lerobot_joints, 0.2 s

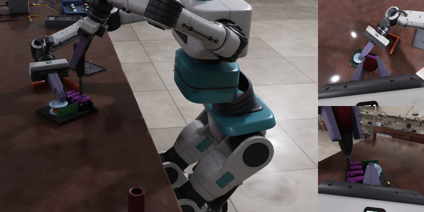R joints 81 9 -100 38 -13 72 -99, 554 91 59, -25 91 -33, 96 26 1, 0. L joints 121 29 -104 106 -83 69 -128, 501 47 166, 39 -18 -90, -42 -91 0, 37. Torso joints 208. Base. Camera 589 1675 758, -20 -88 -42, -98 21 4
{"right_j1.pos": 80.5, "right_j2.pos": 9.2, "right_j3.pos": -99.6, "right_j4.pos": 38.5, "right_j5.pos": -13.1, "right_j6.pos": 71.6, "right_j7.pos": -99.3, "right_grip.pos": 0, "left_j1.pos": 121.4, "left_j2.pos": 29.1, "left_j3.pos": -103.6, "left_j4.pos": 105.8, "left_j5.pos": -82.7, "left_j6.pos": 68.9, "left_j7.pos": -128.5, "left_grip.pos": 29, "t1.pos": 208.3, "forward.pos": 0.0, "left.pos": 0.0, "turn_left.pos": 0.0}

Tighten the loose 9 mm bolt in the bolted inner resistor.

{"right_j1.pos": 80.5, "right_j2.pos": 9.1, "right_j3.pos": -99.8, "right_j4.pos": 38.3, "right_j5.pos": -13.4, "right_j6.pos": 71.5, "right_j7.pos": -99.2, "right_grip.pos": 0, "left_j1.pos": 122.5, "left_j2.pos": 30.6, "left_j3.pos": -102.1, "left_j4.pos": 103.8, "left_j5.pos": -80.3, "left_j6.pos": 71.1, "left_j7.pos": -132.0, "left_grip.pos": 20, "t1.pos": 208.5, "forward.pos": 0.0, "left.pos": 0.0, "turn_left.pos": 0.0}
